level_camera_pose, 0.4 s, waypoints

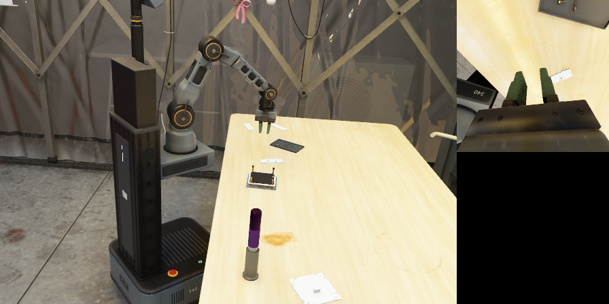R 211 741 1912, 0 100 0, 98 0 -21, 26. Base. Camera 1613, 2 41 91, 100 -5 0
R553685728500600500598500479026 B500500500

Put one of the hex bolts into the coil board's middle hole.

R557685730500600500596500474034
